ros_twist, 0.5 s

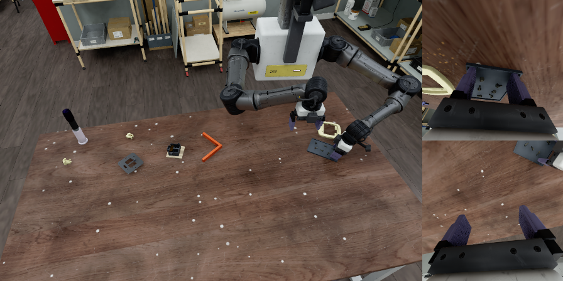R 533 -25 1048, 0 0 -100, 0 100 0, 94. L 460 211 779, -11 -19 -98, 87 -50 0, 61. Base. Camera 1284 -392 1824, -66 -1 -75, 2 100 -2

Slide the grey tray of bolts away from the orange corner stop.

right_twist: {linear: {x: 0.000, y: 0.000, z: 0.000}, angular: {x: 0.00, y: 0.00, z: 0.00}}
right_gripper: {position: 0.094}
left_twist: {linear: {x: 0.078, y: 0.140, z: 0.000}, angular: {x: 0.00, y: 0.00, z: 0.00}}
left_gripper: {position: 0.061}
cmd_vel: {linear: {x: 0.000, y: 0.000}, angular: {z: 0.000}}
